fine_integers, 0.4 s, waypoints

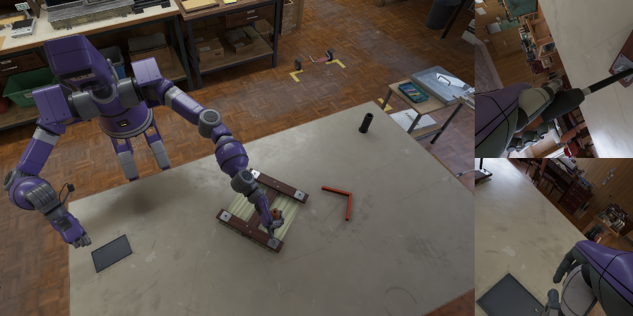R 558 -211 172, 0 0 -100, 94 35 0, 4, tips 18 33 106, 18 61 108, 6 43 74, -10 40 66. L 797 482 187, 47 82 -33, -85 52 8, 0, tips 65 -96 79, 21 -30 71, 5 -26 64, -11 -25 57. Base. Camera 1136 202 1119, -58 19 -79, 37 93 -5
55843,-21063,17174,17947,25735,-32,422,1761,3284,10645,1812,6088,10823,642,4325,7395,-992,4034,6623,79678,48240,18739,-9177,17613,7591,0,6478,-9572,7911,2134,-2965,7136,532,-2553,6403,-1119,-2532,5681,0,0,0

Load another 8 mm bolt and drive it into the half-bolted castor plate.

55823,-21083,17177,17947,25736,-34,425,1765,3259,10696,1811,6076,10814,639,4324,7387,-991,3997,6650,79466,48118,18627,-9179,17626,7593,0,6428,-9630,7981,2139,-2960,6864,565,-2889,6057,-1163,-2741,5311,-9,12,0
